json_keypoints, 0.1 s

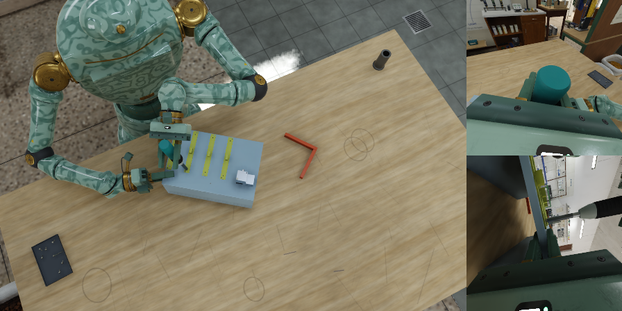R 535 -33 129, 28 96 1, 0 -1 100, 12. L 559 -22 303, 81 -46 -36, -54 -82 -16, 33. Base. Camera 943 8 1384, -29 13 -95, 43 90 0
{"right": {"points": [501.2, -148.4, 128.0, 535.4, -33.2, 112.5, 535.3, -33.4, 144.8]}, "left": {"points": [461.4, 33.5, 345.8, 544.2, -44.2, 298.5, 573.1, -0.4, 307.2]}, "base": [0.0, 0.0, 0.000]}

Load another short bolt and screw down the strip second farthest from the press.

{"right": {"points": [500.9, -148.6, 124.1, 534.9, -33.5, 114.0, 535.0, -33.6, 134.3]}, "left": {"points": [459.9, 29.0, 345.4, 546.1, -43.5, 298.3, 569.8, -6.9, 306.3]}}
